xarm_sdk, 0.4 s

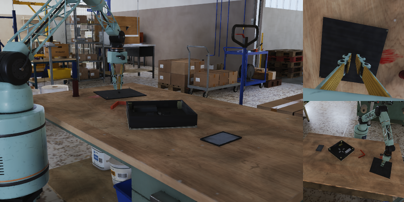R 883 -242 59, -2 1 -100, -62 78 1, 20. Base. Camera -1141 -808 419, 96 15 -22, 16 -99 0
arm.set_servo_cartesian([882.6, -242.0, 58.7, 179.2, -0.5, -141.7])
arm.set_gripper_position(97)
base.move(0.0, 0.0, 0.0)

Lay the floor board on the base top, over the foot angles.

arm.set_servo_cartesian([886.6, -249.0, 52.7, 179.9, -0.3, -143.2])
